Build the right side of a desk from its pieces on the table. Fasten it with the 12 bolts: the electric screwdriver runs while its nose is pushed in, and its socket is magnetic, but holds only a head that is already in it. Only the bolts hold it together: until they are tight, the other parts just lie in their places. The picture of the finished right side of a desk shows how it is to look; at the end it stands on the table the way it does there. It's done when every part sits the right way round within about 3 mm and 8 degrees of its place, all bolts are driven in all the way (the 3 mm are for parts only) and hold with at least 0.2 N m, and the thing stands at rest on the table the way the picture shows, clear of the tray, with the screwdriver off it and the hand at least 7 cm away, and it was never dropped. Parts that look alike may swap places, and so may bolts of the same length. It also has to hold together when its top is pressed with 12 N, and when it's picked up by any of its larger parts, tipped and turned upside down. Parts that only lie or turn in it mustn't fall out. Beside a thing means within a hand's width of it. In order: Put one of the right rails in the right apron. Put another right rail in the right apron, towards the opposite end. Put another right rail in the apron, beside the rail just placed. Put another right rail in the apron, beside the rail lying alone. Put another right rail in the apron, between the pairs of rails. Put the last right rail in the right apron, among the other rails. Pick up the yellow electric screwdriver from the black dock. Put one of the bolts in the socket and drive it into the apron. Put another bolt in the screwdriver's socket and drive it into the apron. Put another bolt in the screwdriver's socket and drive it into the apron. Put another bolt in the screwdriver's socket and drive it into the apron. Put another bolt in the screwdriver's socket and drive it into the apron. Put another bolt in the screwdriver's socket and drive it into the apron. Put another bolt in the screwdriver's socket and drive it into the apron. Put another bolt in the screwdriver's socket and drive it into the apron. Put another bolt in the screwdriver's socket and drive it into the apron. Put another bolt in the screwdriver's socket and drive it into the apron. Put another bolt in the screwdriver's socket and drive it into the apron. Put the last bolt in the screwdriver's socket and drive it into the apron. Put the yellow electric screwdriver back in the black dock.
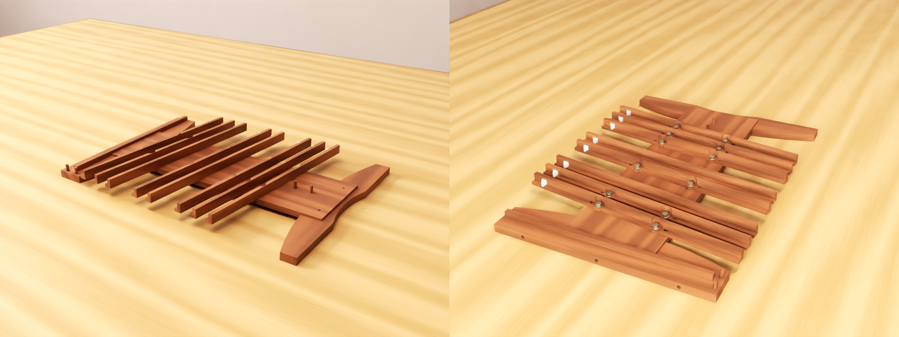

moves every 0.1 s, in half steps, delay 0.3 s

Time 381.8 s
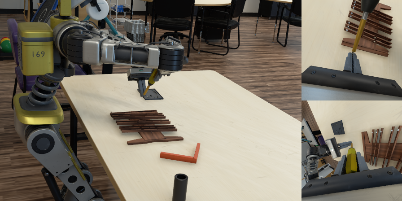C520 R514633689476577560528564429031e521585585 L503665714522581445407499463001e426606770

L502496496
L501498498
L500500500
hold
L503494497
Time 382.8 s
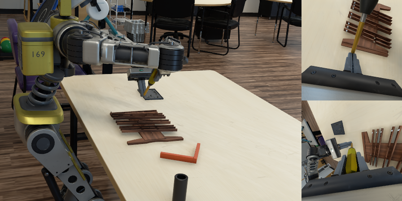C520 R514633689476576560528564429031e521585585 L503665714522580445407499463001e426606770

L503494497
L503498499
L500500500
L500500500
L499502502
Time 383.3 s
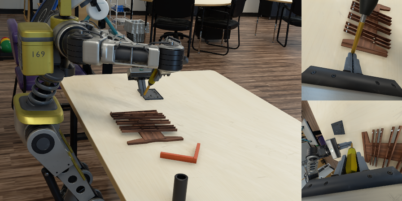C520 R514633689476576560528565429031e521585585 L503664713522580445407499463001e426605770

hold
hold
hold
hold
hold
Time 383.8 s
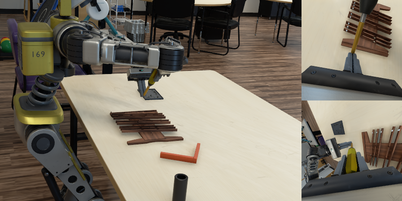C520 R514634689476576560528565429031e522585585 L503665714522580444407500463001e425606770

hold
hold
hold
hold
hold
hold
hold
hold
hold
hold
hold
L499500502
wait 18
L500502500
hold
hold
L499502502
hold
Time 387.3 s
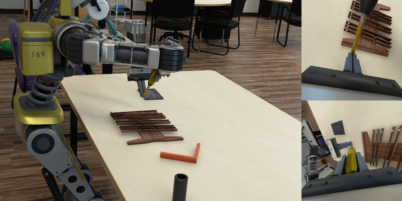C520 R514634689476576560528565429031e522585585 L503666714522580444407500463001e425606770

hold
hold
hold
hold
hold
hold
hold
hold
hold
hold
hold
hold
hold
hold
hold
L500500500
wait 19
L500500500500500500514
L500500500500500500508
hold
L500500500
hold
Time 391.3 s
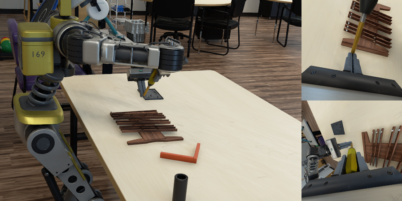C520 R514634690476576560528564429031e522585585 L503666714522580444407500463007e425606770

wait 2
R501496498 L498498506
R499492493498500499500 L493498510
R492488483491500496500 L486496507500504500500
R482486471480500491500 L478496495496510500500
R461488453461498485500 L472500464491520501500
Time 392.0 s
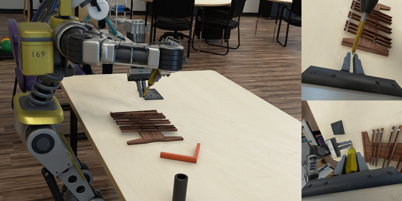C520 R514634689476577560528564429031e522585585 L503666715522580444407500463009e425606770

R445492440445498481500 L466502433489530500500
R440496433437500475500e489412561 L463502408485536500500
R443500434439500476500 L462502397481538498500e536524483
R457504449453500482500 L461502392479538498500
R473508467470500489500 L463504399481534498491
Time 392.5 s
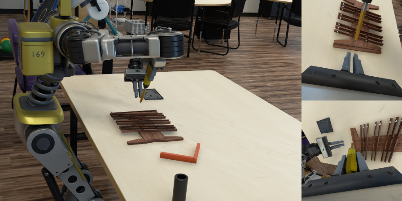C520 R506631679485592536534539414031e521573588 L497665708514576437403498477009e424608770

R487508484 L467510419484528497500
R495504496496500498500 L476514444488520497500
L488514471492510499500
L496510489496504500500
L499506497
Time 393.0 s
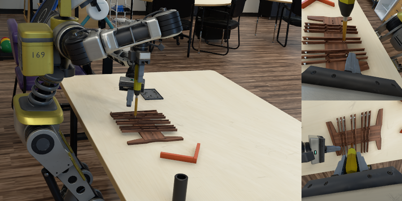C520 R497633667500600500538500407031e518561601 L487667682492565424400499509000e434616764

hold
L500500500
hold
hold
hold
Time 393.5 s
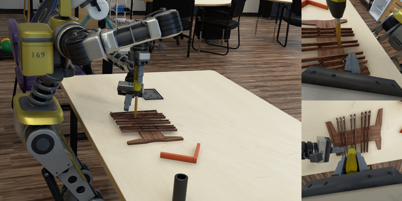C520 R497633667500600500538500407031e518561601 L485669678489562422401500514000e435619762

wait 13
R501500498 L499502497
R499502497 L499504491
R499508497 L497508481
R501512498 L496514474
R502512496 L496518474
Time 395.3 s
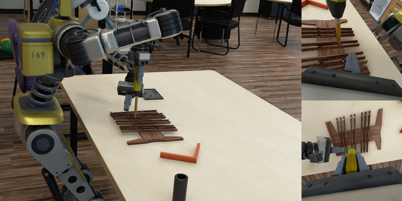C520 R497633667500600500538500407031e518561601 L485669678489562422401500514000e435619762

R501512498 L498516480
R500510500 L499512487
R500506500 L500510496
R500506500 L500506500
hold
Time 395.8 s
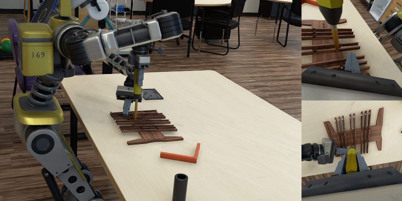C520 R497637667500600500538500407031e519563601 L485673672489562422401500514000e437621759

R500506500
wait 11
R501502498
R501498498
R500496500
R500494500
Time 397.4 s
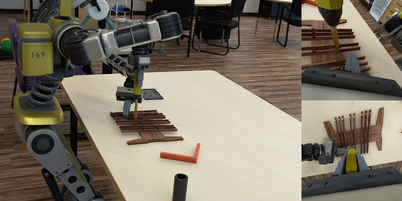C520 R497637667500600500538500407031e519563601 L485673671489561422401500514000e437622759

hold
hold
R500500500
R500504500
R497506501
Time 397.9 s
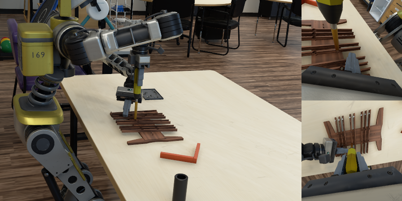C520 R497636666500600500538500407031e519563601 L485673671489561422401500514000e437622759

R497506501
hold
R500506500
R500506500
hold
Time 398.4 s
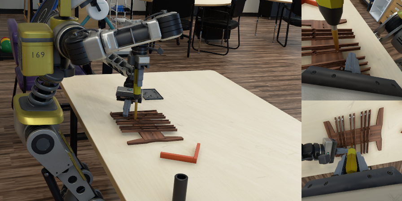C520 R497637667501600500538499407031e519563602 L485673671489561422401500514000e437622759

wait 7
R500504500
R500500500
R500494500
R500488500
R500484500
R500486500
R501490498
hold
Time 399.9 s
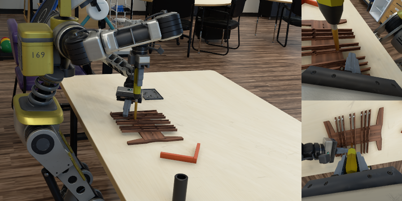C520 R497636667500600500538500407031e519563601 L485673671489561422401500514000e437622759

R500498500
hold
hold
hold
hold
hold
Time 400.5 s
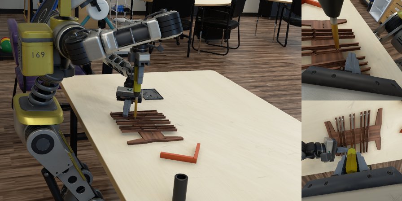C520 R497634666500600500538500407031e519562600 L485673671489561422401500514000e437622759

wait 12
R502500501
R502504501
R500508500
R500510500
R500510500
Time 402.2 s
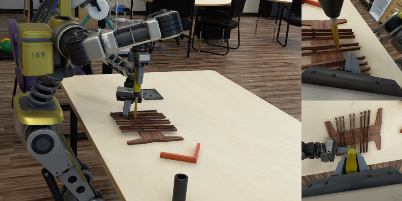C520 R497634666500600500538500407031e519562601 L485673671489561422401500514000e437622759

R500508500
R500506500
R499506502
hold
hold
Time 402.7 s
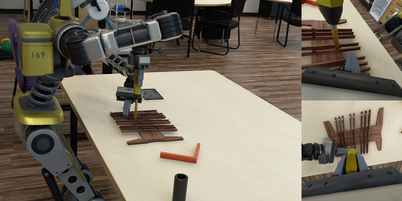C520 R497636666500600500538500407031e519563601 L485673671489561422401500514000e437622759

R500504500
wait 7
R500502500
R500498500
R500492500
R500486500
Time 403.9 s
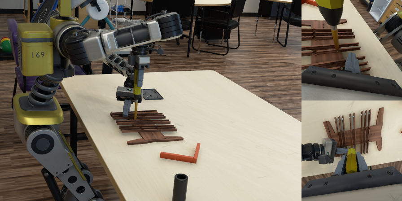C520 R497637667500600499538499407031e519563601 L485673671489561422401500514000e437622759

R500484500
R502488501
R502492501
hold
hold
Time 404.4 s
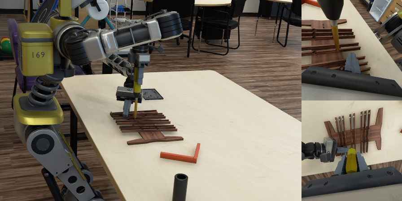C520 R497634667500600500538500407031e519562601 L485673671489561422401500514000e437622759

hold
hold
hold
hold
hold
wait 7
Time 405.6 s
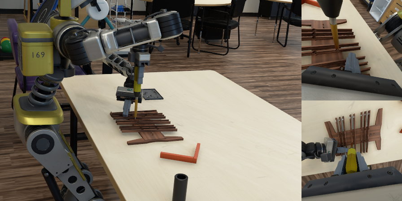C520 R497634667500600500538500407031e519562601 L485673671489561422401500514000e437622759

hold
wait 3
R500500500
R500504500
R500508500
R502512501
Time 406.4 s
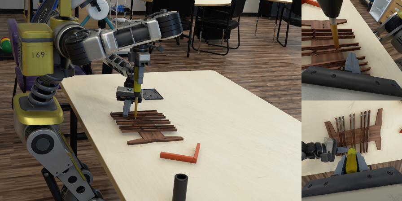C520 R497634667500600500538500407031e519562601 L485673671489561422401500514000e437622759

R502512501
R500510500
R500506500
R500506500
R500506500
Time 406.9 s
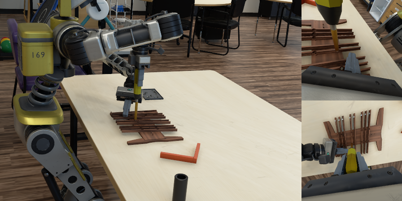C520 R497636667500600500538500407031e519563601 L485673671489561422401500514000e437622759

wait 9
R500502500
R500500500
R500498500
R500494500
R498494499
hold
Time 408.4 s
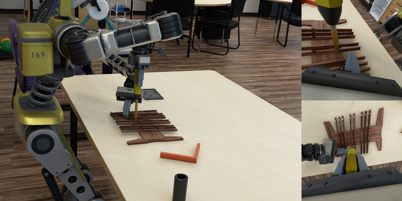C520 R497636667500600500538500407031e519563601 L485673671489561422401500514000e437622759

hold
R499502502
R499506502e498496506
R500506500
R502506501
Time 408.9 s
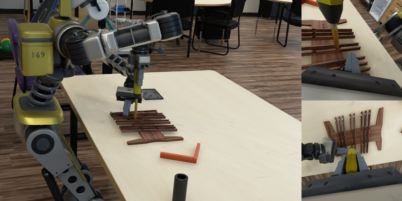C520 R497636667500600500538500407031e519563601 L485673671489561422401500514000e437622759

hold
R500506500
R500506500
hold
hold
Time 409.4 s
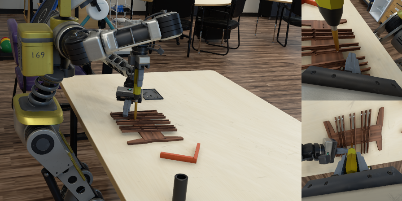C520 R497637667500600500537500407031e519563602 L485673671489561422401500514000e437622759

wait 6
R501502498
R503498499
R503496499
R502494501
hold
hold
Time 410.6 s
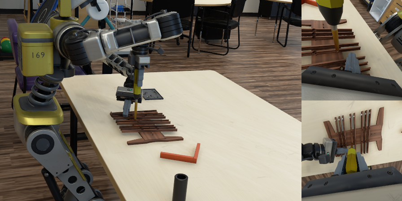C520 R497636667500600500538500407031e519563601 L485673671489561422401500514000e437622759

R502500501
R502502501
R500506500
R500506500
R500506500
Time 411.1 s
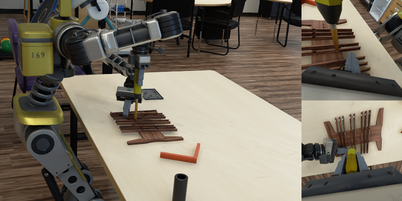C520 R497636667500600500538500407031e519562601 L485673671489561422401500514000e437622759

hold
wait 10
R498502499
R498498499
R498496499
R500494500
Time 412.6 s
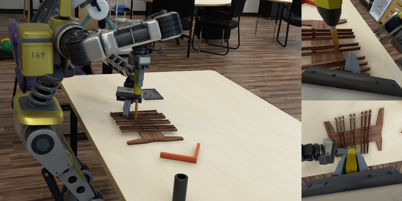C520 R497637667500600500538500407031e519563601 L485673671489561422401500514000e437622759

R500494500
hold
R498500499
R498504499
R500506500
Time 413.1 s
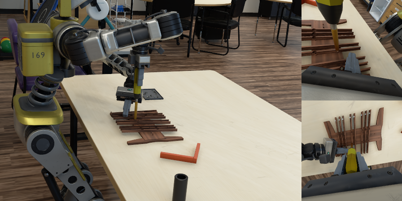C520 R497636667500600500538500407031e519562601 L485673671489561422401500514000e437622759

R502506501
hold
R500506500
hold
hold
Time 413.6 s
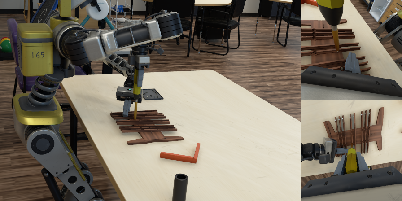C520 R497637667500600500538500407031e519563601 L485673671489561422401500514000e437622759

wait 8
R500500500
R501494498
R501490498
R500484500
R500486500
R502490501
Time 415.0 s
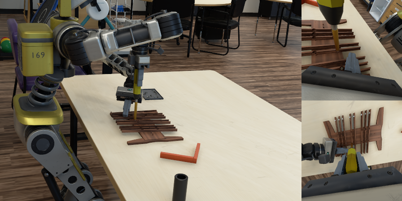C520 R497636666500600500538500407031e519563601 L485673671489561422401500514000e437622759

hold
R500498500
hold
hold
hold
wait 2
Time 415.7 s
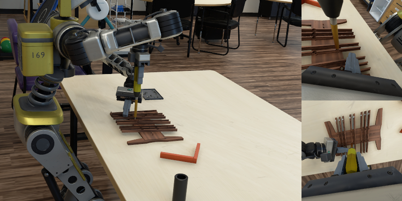C520 R497634666500600500538500407031e518561601 L485673671489561422401500514000e437622759

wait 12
R500502500
R500504500
R499506502
R501508503
R501508503
R502508501
R500508500
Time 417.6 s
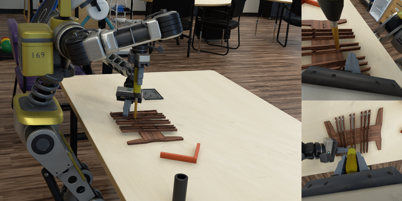C520 R497635667500600500538500407031e519562601 L485673671489561422401500514000e437622759

R501506498
hold
hold
hold
hold
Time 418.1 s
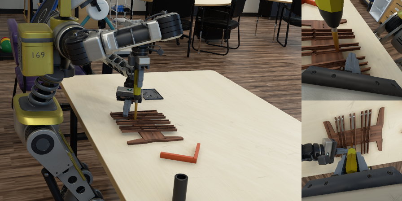C520 R497637667500600500538500407031e519563601 L485673671489561422401500514000e437622759

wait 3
R502500501
hold
R500504500
R500506500
R500510500
R500512500
R500512500
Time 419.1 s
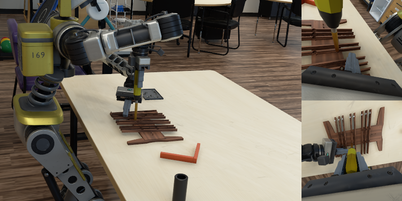C520 R497638667500600500537500407031e519564601 L485673671489561422401500514000e437622759

R501512498
hold
hold
R500510500
hold
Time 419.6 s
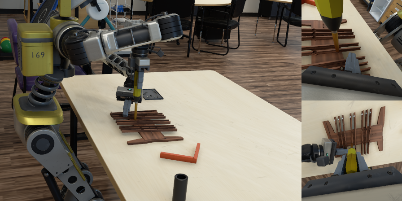C520 R497639667500600500538500407031e519564602 L485673671489561422401500514000e437622759

hold
R503510499
hold
hold
hold
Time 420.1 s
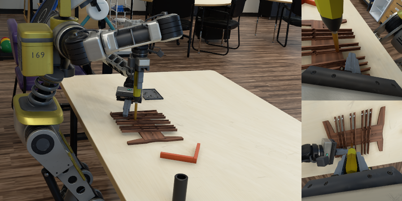C520 R497639667500600500538500407031e519564602 L485673671489561422401500514000e437622759

R501510498
hold
R500510500
hold
hold
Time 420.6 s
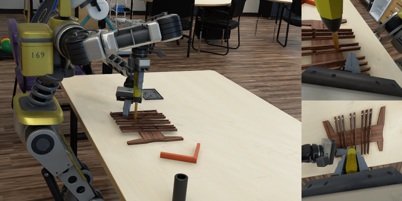C520 R497639667500600500538500407031e519564602 L485673671489561422401500514000e437622759

hold
R501510498
hold
hold
hold
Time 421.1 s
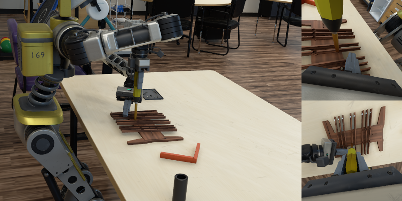C520 R497639667500600500538500407031e519564602 L485673671489561422401500514000e437622759

hold
hold
hold
hold
R501510498
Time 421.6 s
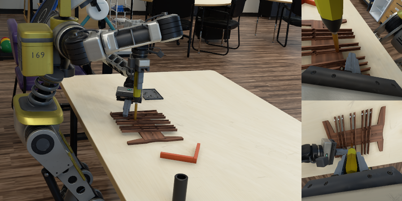C520 R497640667500600500538500407031e519565602 L485673671489561422401500514000e437622759

hold
hold
hold
hold
R500510500
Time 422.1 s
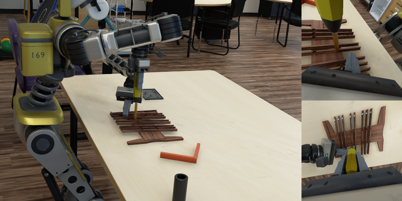C520 R497640667500600500538500407031e519565602 L485673671489561422401500514000e437622759

hold
hold
hold
hold
hold
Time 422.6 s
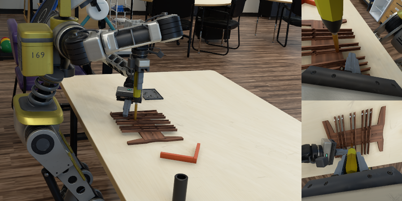C520 R497640667500600500538500407031e519565602 L485673671489561422401500514000e437622759

hold
hold
hold
hold
hold
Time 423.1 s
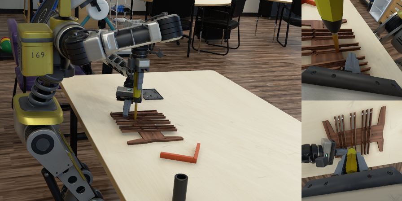C520 R497640667500600500538500407031e519565602 L485673671489561422401500514000e437622759

hold
hold
hold
hold
hold
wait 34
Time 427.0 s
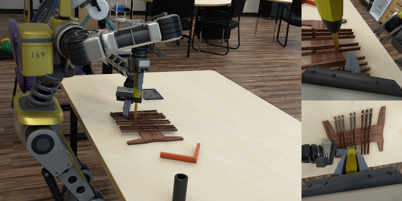C520 R497640667500600500538500407031e519565602 L485673671489561422401500514000e437622759

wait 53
R501506498
R501500498
R501492498
R500482500
R500468500
R499458502
R499464502 L500500500
